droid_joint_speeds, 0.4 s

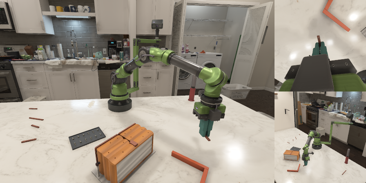R joints 11 54 6 53 -30 87 14, 566 -89 94, 1 0 -100, -73 -69 0, 7. Camera 634 -599 417, -59 74 -33, 78 62 0

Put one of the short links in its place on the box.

[0.19, -0.56, -0.21, 0.73, 0.26, -0.20, 0.79, 1.00]
